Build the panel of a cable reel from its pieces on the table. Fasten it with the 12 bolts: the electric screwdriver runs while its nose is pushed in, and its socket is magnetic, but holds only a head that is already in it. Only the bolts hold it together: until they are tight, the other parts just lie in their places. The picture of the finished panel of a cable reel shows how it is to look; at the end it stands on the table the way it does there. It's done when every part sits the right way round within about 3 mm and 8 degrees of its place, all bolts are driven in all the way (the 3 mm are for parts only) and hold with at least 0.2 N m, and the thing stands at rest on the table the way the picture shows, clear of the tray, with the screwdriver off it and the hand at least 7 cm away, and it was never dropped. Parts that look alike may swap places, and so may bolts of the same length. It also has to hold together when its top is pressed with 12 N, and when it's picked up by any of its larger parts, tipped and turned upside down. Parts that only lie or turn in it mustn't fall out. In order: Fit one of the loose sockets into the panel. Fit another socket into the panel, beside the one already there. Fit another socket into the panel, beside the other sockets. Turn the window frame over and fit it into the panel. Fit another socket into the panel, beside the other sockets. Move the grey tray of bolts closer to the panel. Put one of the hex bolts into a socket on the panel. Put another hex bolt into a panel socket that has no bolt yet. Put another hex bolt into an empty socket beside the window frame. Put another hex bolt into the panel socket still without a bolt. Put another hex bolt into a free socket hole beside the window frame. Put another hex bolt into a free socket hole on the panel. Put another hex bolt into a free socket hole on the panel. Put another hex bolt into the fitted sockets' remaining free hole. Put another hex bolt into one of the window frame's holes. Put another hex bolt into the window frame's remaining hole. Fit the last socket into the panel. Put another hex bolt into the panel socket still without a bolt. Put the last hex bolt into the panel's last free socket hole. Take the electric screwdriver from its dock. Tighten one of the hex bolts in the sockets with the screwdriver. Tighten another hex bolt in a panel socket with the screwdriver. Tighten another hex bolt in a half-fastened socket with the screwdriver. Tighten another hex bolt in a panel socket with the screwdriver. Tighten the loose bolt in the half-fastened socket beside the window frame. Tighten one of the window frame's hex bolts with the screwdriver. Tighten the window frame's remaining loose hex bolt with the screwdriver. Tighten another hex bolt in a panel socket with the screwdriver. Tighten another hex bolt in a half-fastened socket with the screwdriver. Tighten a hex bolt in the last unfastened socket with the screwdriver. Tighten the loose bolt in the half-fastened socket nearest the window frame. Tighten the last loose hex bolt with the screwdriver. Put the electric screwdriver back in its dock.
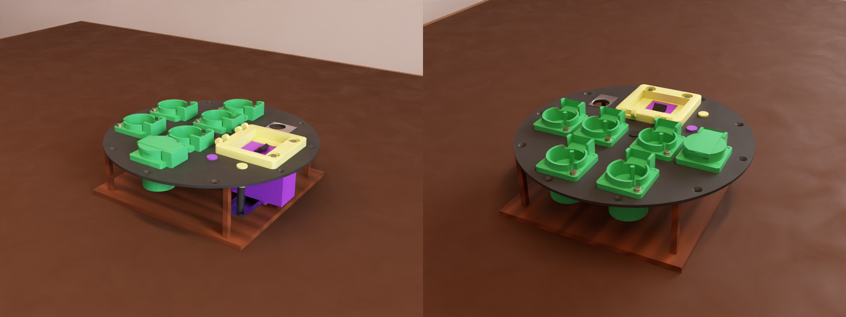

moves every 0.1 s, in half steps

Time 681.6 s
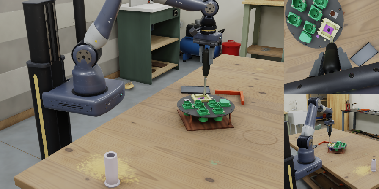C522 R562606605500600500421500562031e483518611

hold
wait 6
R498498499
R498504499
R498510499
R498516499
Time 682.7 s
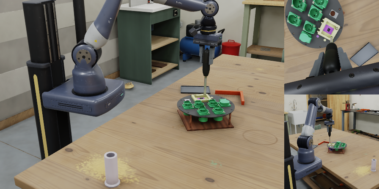C522 R562606605500600501421500562031e483518611

R498518499
R497516500
hold
hold
hold
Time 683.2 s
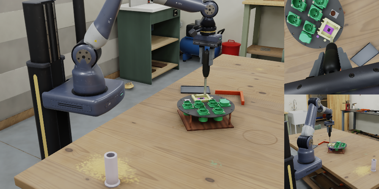C522 R562607605501600500421500562031e483518611

hold
R498512499
hold
R500512500
hold
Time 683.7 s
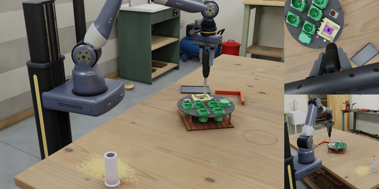C522 R562608605500600500421500562031e484518611

R498512499
R498512499
hold
hold
hold
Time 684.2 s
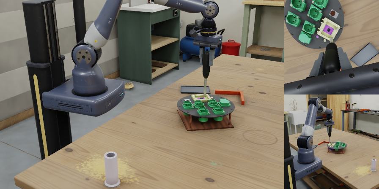C522 R562608605500600500421500562031e484519611

hold
hold
R498512499
R498514499
R498516499
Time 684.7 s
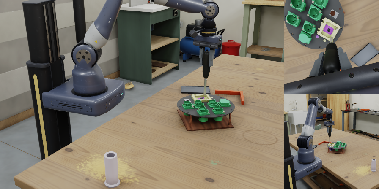C522 R562608605500600501421500562031e484519611

hold
hold
hold
hold
hold
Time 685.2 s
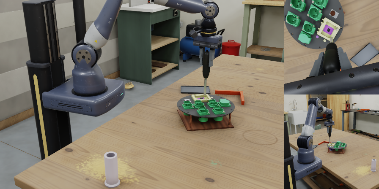C522 R562608605500600501421500562031e484519611

hold
R498516499
hold
hold
hold
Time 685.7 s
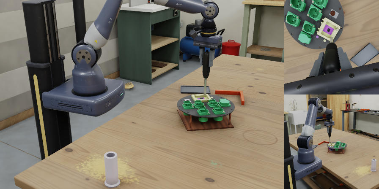C522 R562608605500600501421500562031e484519611

hold
hold
hold
hold
hold
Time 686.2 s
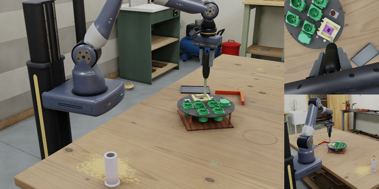C522 R562609605500600501421500561031e484519611

hold
hold
hold
hold
hold
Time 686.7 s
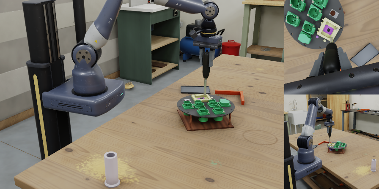C522 R562609605500600501421500562031e484519611

hold
hold
hold
hold
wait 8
R498512499
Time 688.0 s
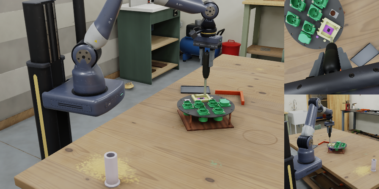C522 R562609605500600501421500562031e484519611

R498506499500494500500
R500500500500490500500
R498492499498492499500
R498488499
R498478499
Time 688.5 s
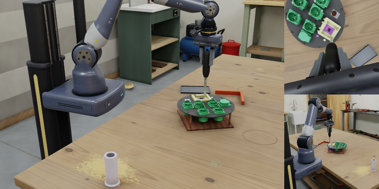C522 R563607605500600500418500558031e484518611

R496464499
R486470498500502500500
R473480498
R460488498500504500500
R454494498501506498500
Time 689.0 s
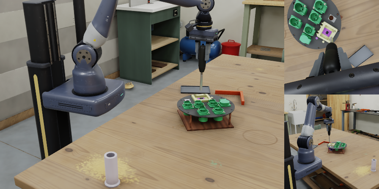C522 R556601605501600500420500560031e478515611

R459504496500506500500
R471510497500504500500
R484512500
R493510499
R498506499
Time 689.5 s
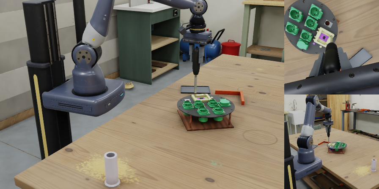C522 R551605604501600500421500562031e473513611

hold
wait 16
R497498500
R497500500
R497502500
R498502499
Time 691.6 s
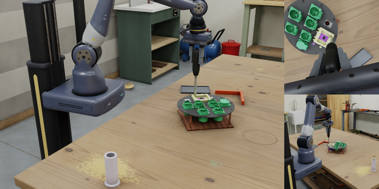C522 R551605604501600500421500562031e474513611

R498502499
hold
R497500497
hold
R497498497
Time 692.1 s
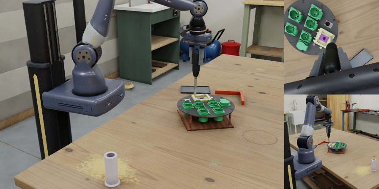C522 R551606604501600500421500562031e474513611

R497496497
hold
hold
hold
hold
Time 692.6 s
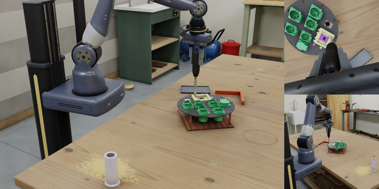C522 R551606604501600500421500562031e474513611

hold
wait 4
R498500499
R497504500
R497508500
R497512500
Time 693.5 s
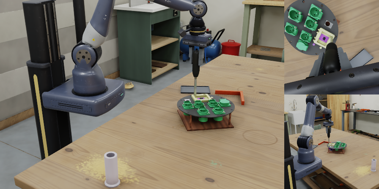C522 R551607604501600500421501562031e474513611

R498516499
R498514499
hold
hold
hold
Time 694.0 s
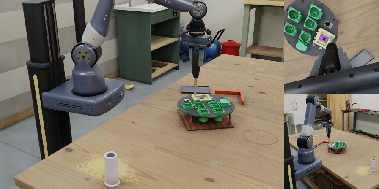C522 R551607604501600500421500562031e474513611

hold
hold
R500512500
hold
hold
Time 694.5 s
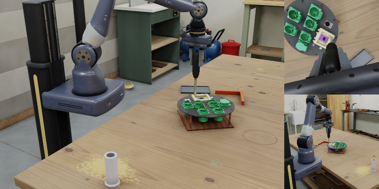C522 R551608604500600500421500562031e475513611

R498512499500500500500
hold
R498512499
hold
R498512499
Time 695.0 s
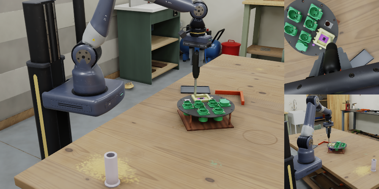C522 R551608604500600500421500562031e475513611

hold
R498512499
hold
R498512499
hold
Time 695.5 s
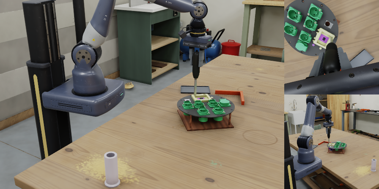C522 R551608604500600500421500562031e475513611

R498512499
hold
R498512499
hold
R498512499
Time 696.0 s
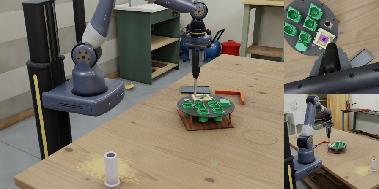C522 R551608604500600500421500562031e475514611

hold
R498512499
hold
R498512499
hold
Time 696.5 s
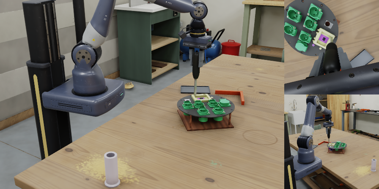C522 R551608604500600500421500562031e475514611

R498512499
hold
R498512499
hold
hold
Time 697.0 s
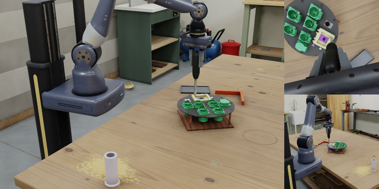C522 R551609604500600500421500561031e475514611

R498512499
hold
hold
hold
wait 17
R498506499500496500500
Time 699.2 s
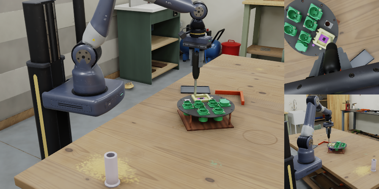C522 R551609604500600500421500561031e475514611

R498500499500490500500
R498494499500492500500
R498488499
R498480499
R498468499
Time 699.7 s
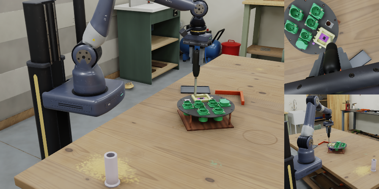C522 R552605604500600501418500558031e474513611

R500470494
R500478487
R503486471
R505492457500502500500
R508496444500504500500
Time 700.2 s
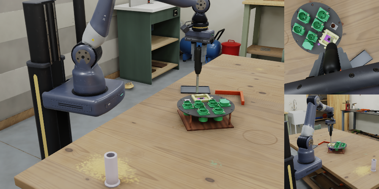C522 R553601597500600501419500558031e474513609

R510500435498504499500
R511500431498504499500
R511496434
R509496440500502500500
R507500448500504500500
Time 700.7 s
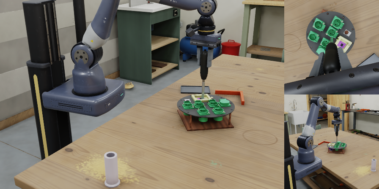C522 R556601579500600500421500561031e478516602

R505504460
R502510476
R499512489
R498510496
R498504499
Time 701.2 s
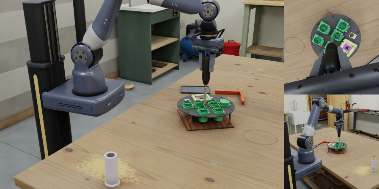C522 R557604575500600500421500562031e481518600

R497500500
hold
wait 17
R497498500
R499502502
R499504502
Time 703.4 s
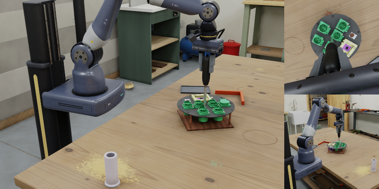C522 R557605575500600500421500562031e481518600

hold
R497500500
hold
R498500499
R497500497
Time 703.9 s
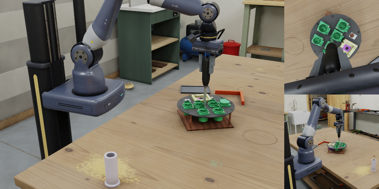C522 R557606575500600500421500562031e481518599

R496500499
R494500498
hold
hold
hold
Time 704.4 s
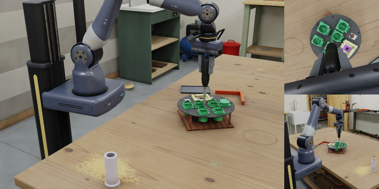C522 R556606574500600500421500562031e481518599

hold
hold
hold
hold
hold
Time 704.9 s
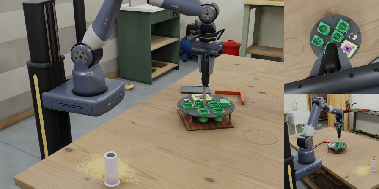C522 R557606574500600500421500562031e481518599

hold
hold
R497502500
R497508500
R497512500
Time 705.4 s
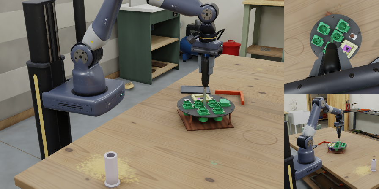C522 R556607575501600500421500562031e481518599

R497516500
R498514499
hold
hold
hold
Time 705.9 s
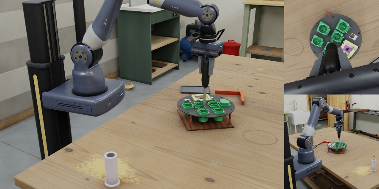C522 R557608574500600500421500562031e481518599

hold
hold
R500512500
R500514500
hold
